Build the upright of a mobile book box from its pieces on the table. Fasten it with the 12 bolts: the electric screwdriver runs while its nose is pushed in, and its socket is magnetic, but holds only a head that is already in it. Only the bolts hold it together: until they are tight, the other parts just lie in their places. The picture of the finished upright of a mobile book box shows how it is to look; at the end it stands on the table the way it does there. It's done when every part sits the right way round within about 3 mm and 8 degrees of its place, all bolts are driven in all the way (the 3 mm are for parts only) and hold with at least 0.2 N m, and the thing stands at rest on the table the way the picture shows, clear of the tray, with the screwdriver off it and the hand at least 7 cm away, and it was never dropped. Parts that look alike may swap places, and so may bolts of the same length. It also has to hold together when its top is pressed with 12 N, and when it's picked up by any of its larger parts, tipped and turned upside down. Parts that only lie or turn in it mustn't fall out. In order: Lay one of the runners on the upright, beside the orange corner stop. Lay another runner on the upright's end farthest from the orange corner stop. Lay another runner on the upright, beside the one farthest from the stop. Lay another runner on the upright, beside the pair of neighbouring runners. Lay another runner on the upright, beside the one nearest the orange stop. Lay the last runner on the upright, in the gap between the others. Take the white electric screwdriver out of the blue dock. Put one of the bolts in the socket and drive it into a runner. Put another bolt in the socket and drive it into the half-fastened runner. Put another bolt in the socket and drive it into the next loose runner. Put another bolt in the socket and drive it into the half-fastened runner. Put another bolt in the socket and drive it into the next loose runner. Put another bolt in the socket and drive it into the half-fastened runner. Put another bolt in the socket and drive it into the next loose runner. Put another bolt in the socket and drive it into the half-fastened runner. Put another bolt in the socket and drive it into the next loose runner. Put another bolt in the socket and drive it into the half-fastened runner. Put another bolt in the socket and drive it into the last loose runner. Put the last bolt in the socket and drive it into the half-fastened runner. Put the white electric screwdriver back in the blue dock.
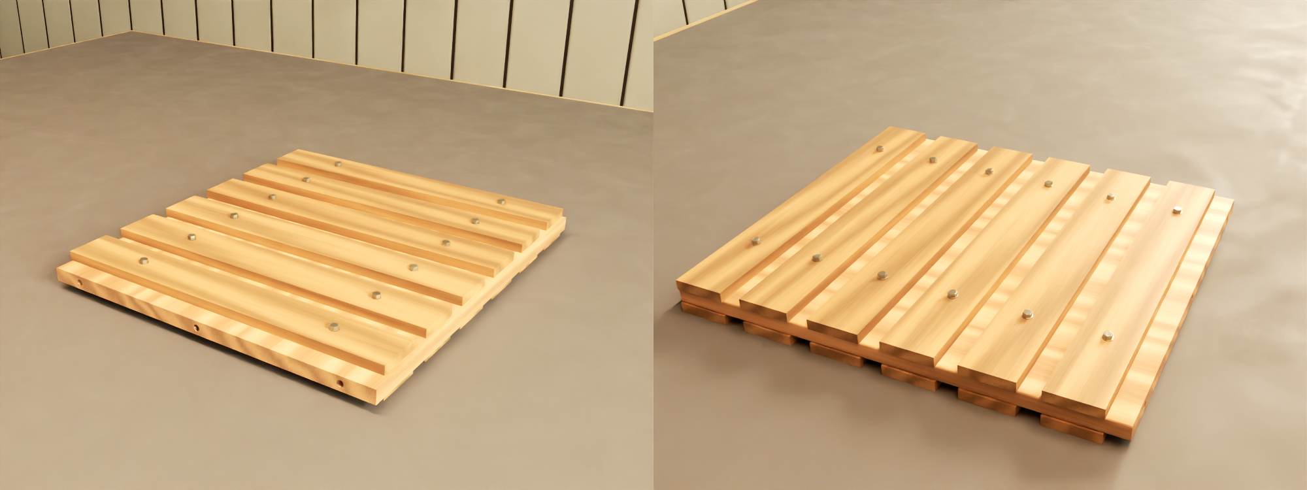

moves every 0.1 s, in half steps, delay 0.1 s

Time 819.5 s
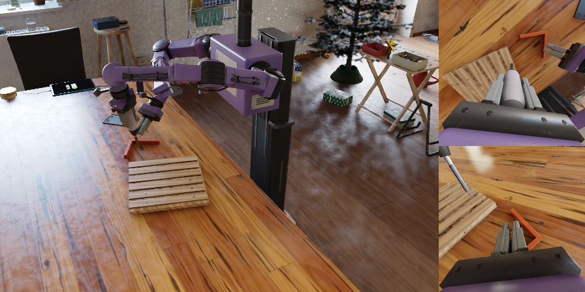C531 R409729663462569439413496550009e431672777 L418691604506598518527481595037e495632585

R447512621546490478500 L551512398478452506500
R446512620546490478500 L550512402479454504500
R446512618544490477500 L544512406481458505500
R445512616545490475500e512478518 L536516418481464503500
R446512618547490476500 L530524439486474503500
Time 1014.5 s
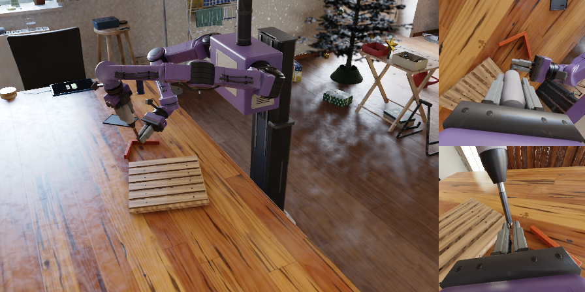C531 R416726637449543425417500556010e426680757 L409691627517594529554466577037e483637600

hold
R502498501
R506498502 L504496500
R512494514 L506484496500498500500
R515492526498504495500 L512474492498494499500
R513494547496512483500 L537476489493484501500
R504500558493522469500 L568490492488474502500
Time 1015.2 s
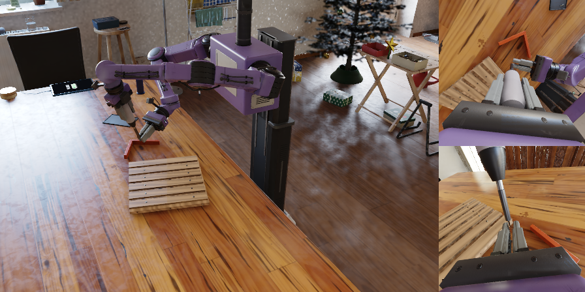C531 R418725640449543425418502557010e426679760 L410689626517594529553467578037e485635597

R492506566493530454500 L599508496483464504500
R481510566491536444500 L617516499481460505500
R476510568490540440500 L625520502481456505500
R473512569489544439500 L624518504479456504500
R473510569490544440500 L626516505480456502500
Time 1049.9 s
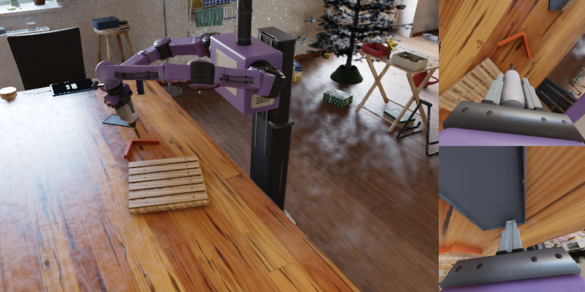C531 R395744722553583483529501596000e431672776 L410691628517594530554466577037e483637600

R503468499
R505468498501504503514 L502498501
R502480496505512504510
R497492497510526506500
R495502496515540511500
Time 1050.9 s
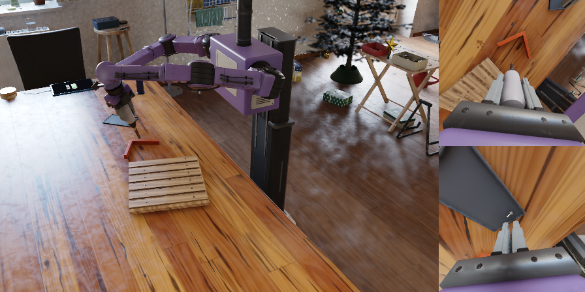C531 R393740720530593480573491568009e437670786 L410692628517594530554466577037e483638600

R491502496526572520500
R491502496529572519500
R493502497527574518500
R494502498527570518500
R494502498525564519500
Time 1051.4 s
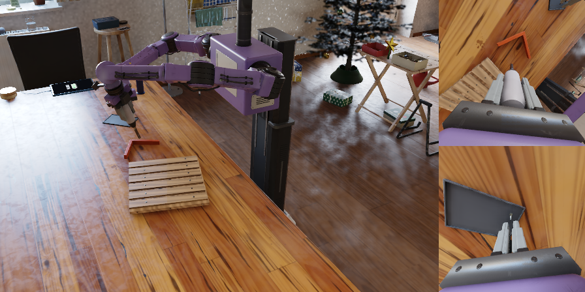C531 R391741720506600492599495513009e439669788 L410691628517594530554466577037e483638600

R496506498520552515500
R498510499515536511500
R500512500508522506500
hold
hold
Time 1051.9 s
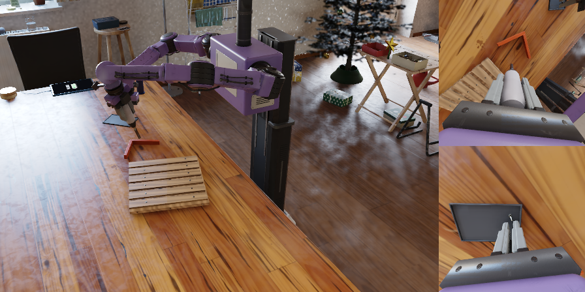C531 R390743719498600500600502490009e438669787 L410692628517594530554466577037e483638600

hold
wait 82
R500500500498498499500
R500500500496496500500
R501500503494494500500
R501500503491492501500
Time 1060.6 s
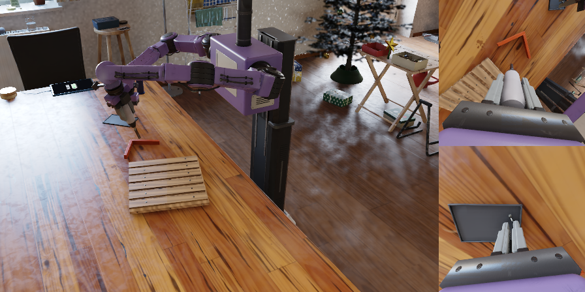C531 R390743720499600498600501493009e438669788 L410691628517594530554466577037e483638600

R501500503489490500500
R500502500489490500500
R500502500489490500500
R502502501489490500500
R502502501488490502500
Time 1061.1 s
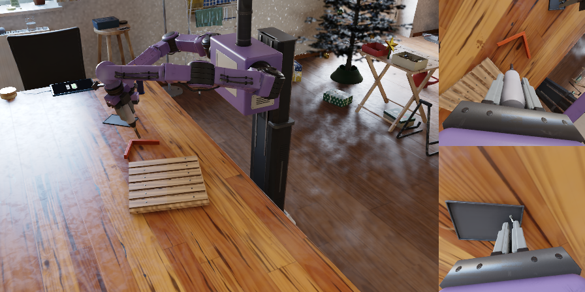C531 R390744720499599490600501500009e440669790 L410692628517594530554466577037e483638600

R502502501488490502500
R502502501489490500500
R502502501489490500500
R502502501489490500500
R503504503491492501500
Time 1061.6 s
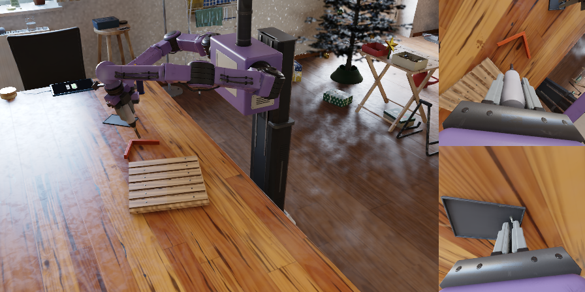C531 R390744720500598481600502508009e442668792 L410692628517594530554466577037e483638600

R503506503494494500500
R502510501
hold
hold
R502502501
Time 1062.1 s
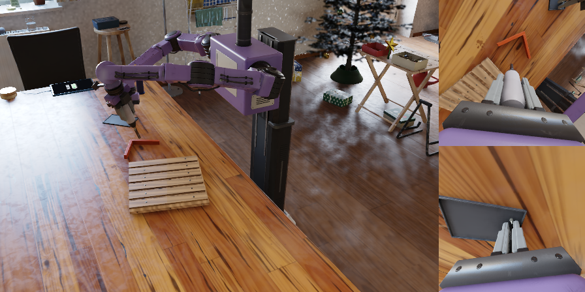C531 R390746720501598479599501510009e443669793 L410692628517594530554466577037e483638600

R502500501500500500503
R502500501500500500503
R500500500500500500496
hold
hold
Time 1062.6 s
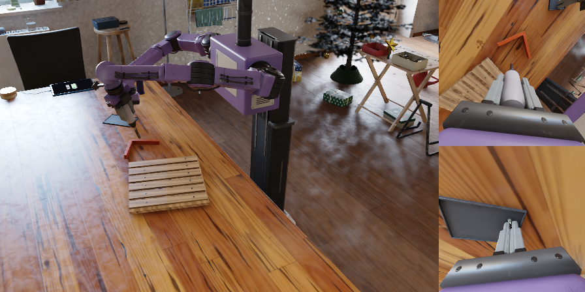C531 R390746720501598479599501510004e443669793 L410691628517594530554466577037e483638600

hold
R502498501
R501498503
R500498506
R500498506
R500498506
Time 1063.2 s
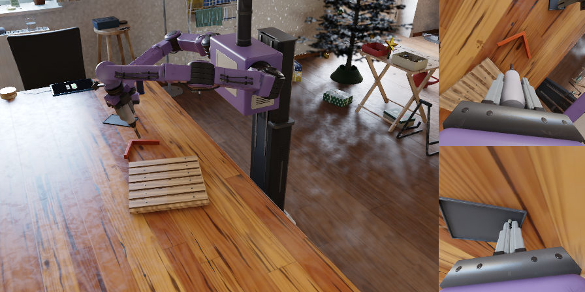C531 R390746721501598479600501510004e443668793 L410691628517594530554466577037e483638600

R500498506
R500498504502500501500
R501502503513500501500
R502504501524500504500
R503504499532500502500e476514470
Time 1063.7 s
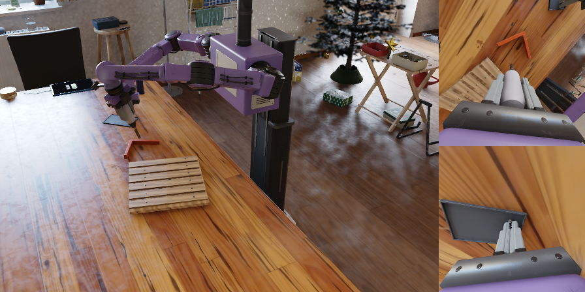C531 R390746722500599485599501510004e442669792 L410691628517594530554466577037e483638600

R500502500531500504500
R500504500523500503500
hold
hold
hold
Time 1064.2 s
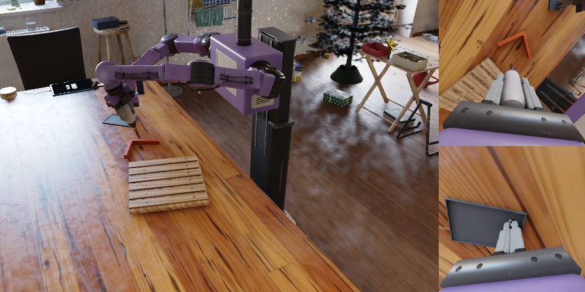C531 R390747722498600500599502510004e439670788 L410692628517594530554466577037e483638600

hold
R500500500500500500495
hold
hold
hold
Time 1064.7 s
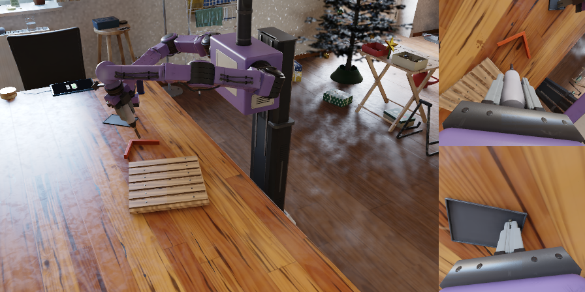C531 R390747722498600500599502510002e439670788 L410691628517594530554466577037e483638600

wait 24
R503492499
R503480497
R505466489497492503500
R510458472494476510500
R516462450489458517500
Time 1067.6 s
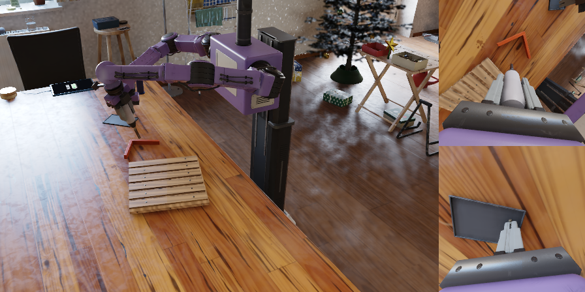C531 R391741719495600498598505518002e439669788 L410691628517594530554466577037e483638600

R522476431486444522500
R526488422485436526500
R529494419483432530500
R530494417482430532500
R533494416484430532500
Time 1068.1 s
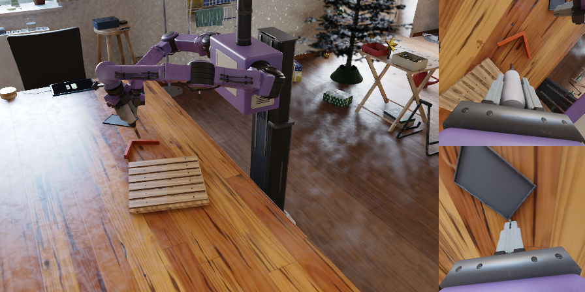C531 R396739703481597483578526556002e439669789 L410692628517594530554465577037e483638600

R532494414485430535500
R532496414489432537500e493520486
R530496413492434540500
R528496412492436544500
R525496413493438547500
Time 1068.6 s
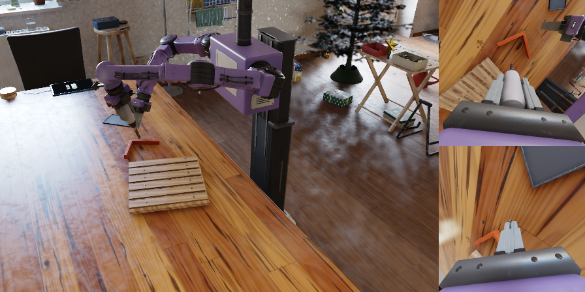C531 R403738684469587462531547583002e437672785 L410691628517594530554466577037e483638600

R526498418494440550500
R527496418498442551500
R529496419499444554500
R530494417502446557500
R529490419503448560500
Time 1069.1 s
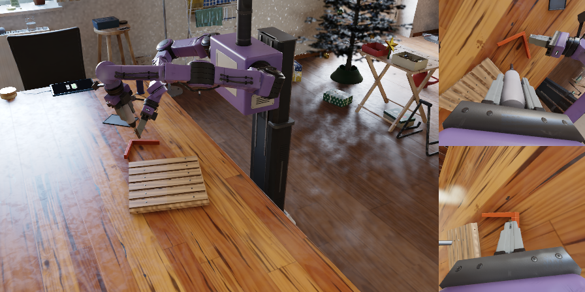C531 R409737666458572445473548584002e433677778 L410691628517594530554466577037e483638600

R530488417505452561500e484532450
R529488419504454562500
R531490420506458563500
R530490424506458563500
R526486428505464556500
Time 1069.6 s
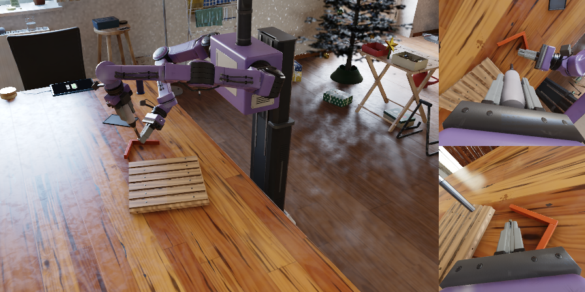C531 R415735648450553432429520568002e430684766 L410691628517594530554466577037e483637600

R519480439503470545500
R511474453502480531500
R505468467501488518500
R501472481501494509500
R501480492
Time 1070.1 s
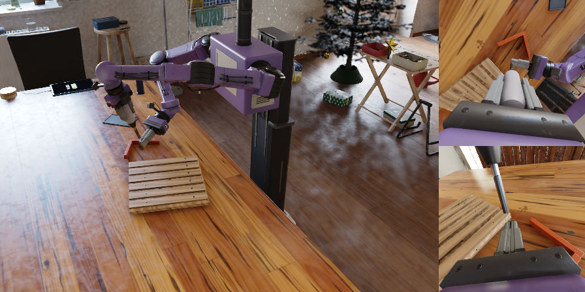C531 R417730638450543425417501556002e428684759 L410691628517594530554466577037e483637600

hold
hold
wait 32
R500498500
R500494500
R498488499
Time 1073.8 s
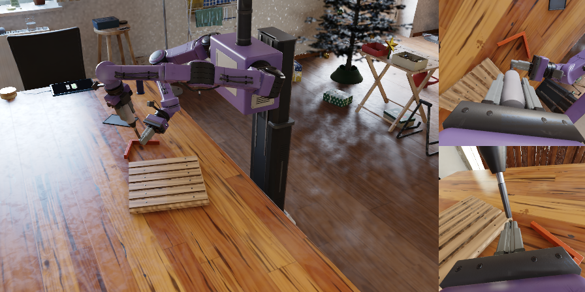C531 R417729638450543425417501556002e427683759 L410691628517594530554466577037e483637600

R499484497
R497482497
R498482495
R498482495
R498482495
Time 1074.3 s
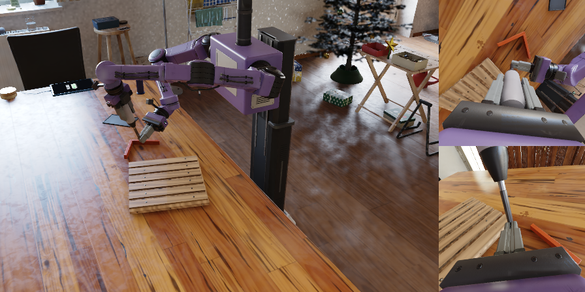C531 R417726637450544425417501556002e427681758 L409691627517594530554466577037e483637600

R498482495
R499482497
hold
R499488497
R498490495
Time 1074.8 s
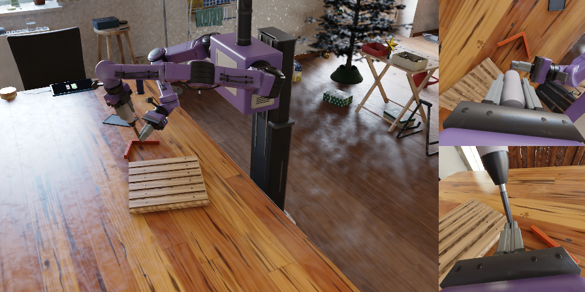C531 R417724637450544425417501556003e426680758 L409691627517594530554466577037e483637600

R496492494
hold
R496492498
hold
R499496502
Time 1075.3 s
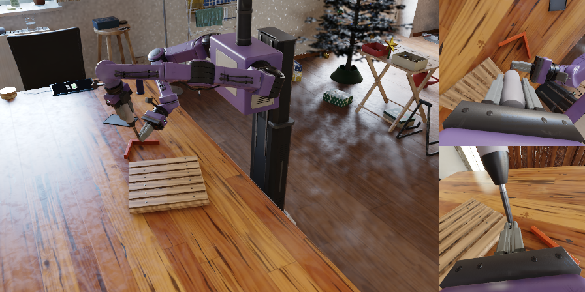C531 R416724637450544425417501556003e426680758 L409690627516594530554466577037e483637600

R500502500
R500504500
R500504500
hold
hold
